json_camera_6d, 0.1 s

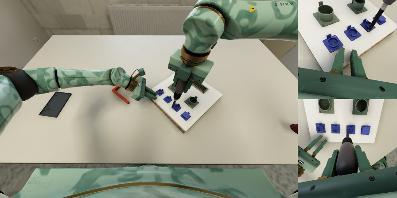R 118 -47 397, 0 53 85, 82 48 -30, 34. L 29 -17 559, 81 37 45, -10 85 -53, 15. Base. Head 0 58. Camera 513, 0 -53 -85
{"right": {"position": [0.118, -0.047, 0.397], "rotation": [0.571, -0.696, 0.435, 0.821, 0.485, -0.302], "gripper": 0.034}, "left": {"position": [0.029, -0.017, 0.559], "rotation": [0.578, -0.382, -0.721, -0.096, 0.846, -0.525], "gripper": 0.015}, "base": [0.000, 0.000, 0.000], "head": [0.000, 1.013]}

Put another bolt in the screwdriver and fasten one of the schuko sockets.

{"right": {"position": [0.118, -0.049, 0.396], "rotation": [0.571, -0.696, 0.435, 0.821, 0.485, -0.302], "gripper": 0.000}, "left": {"position": [0.028, -0.014, 0.561], "rotation": [0.584, -0.379, -0.718, -0.098, 0.845, -0.526], "gripper": 0.015}, "base": [0.000, 0.000, 0.000], "head": [0.000, 1.013]}
